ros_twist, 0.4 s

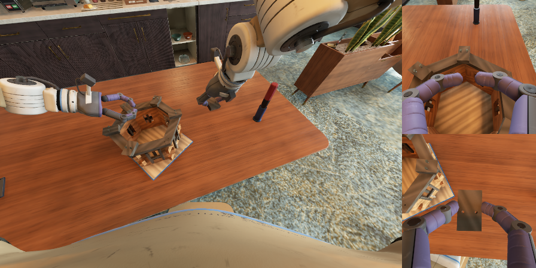R 433 -38 292, 46 20 -87, 38 -93 -1, 27, tips 0 -21 145, 0 22 146. L 424 216 269, 36 -79 -51, -91 -41 0, 15, tips 0 16 130, 0 -16 130. Base. Head 0 55. Camera 95 -2 592, 57 0 -82, 0 -100 0

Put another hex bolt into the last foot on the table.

right_twist: {linear: {x: -0.002, y: 0.006, z: 0.001}, angular: {x: 0.00, y: 0.00, z: 0.00}}
right_gripper: {position: 0.012}
right_thumb: {thumb_x: 0.000, thumb_y: 0.000, thumb_z: 0.000}
right_index: {index_x: 0.000, index_y: 0.000, index_z: 0.000}
left_twist: {linear: {x: -0.002, y: 0.006, z: 0.000}, angular: {x: 0.00, y: 0.00, z: 0.00}}
left_gripper: {position: 0.014}
left_thumb: {thumb_x: 0.000, thumb_y: 0.000, thumb_z: 0.000}
left_index: {index_x: 0.000, index_y: 0.000, index_z: 0.000}
cmd_vel: {linear: {x: -0.069, y: 0.170}, angular: {z: 0.108}}
head: {pan: 0.00, tilt: 0.00}
